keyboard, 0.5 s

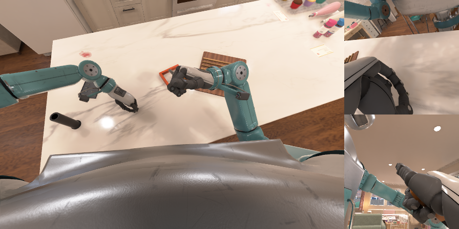R -13 261 141, -70 34 -62, -61 -74 28, 0, tips 67 94 79, 22 40 69, 5 34 57. L -196 508 225, 0 98 -18, -98 4 21, 0, tips 19 -39 106, 20 -51 108, 7 -45 63. Base. Head -4 68. Camera 550, 0 93 38, 100 0 0

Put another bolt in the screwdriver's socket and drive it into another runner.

R> a50 f89 s41 i14 q7 l6 L> d6 r5 w33 k4 q13 j1
